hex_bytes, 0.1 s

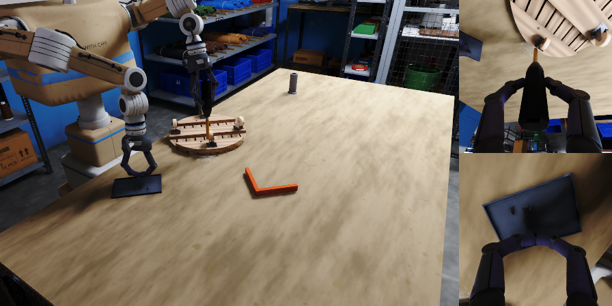R -287 590 840, -3 98 -17, -99 0 16, 0, tips 0 -7 130, 0 6 131. L -77 398 1011, 17 96 -22, 71 4 71, 26, tips 0 20 145, 0 -22 146. Base. Camera 606, 0 51 86, 100 0 0

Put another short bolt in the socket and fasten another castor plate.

80A7FF7DF7C57DB92BFFF800800800800800800800800800800800800E96800800800800800800800800800
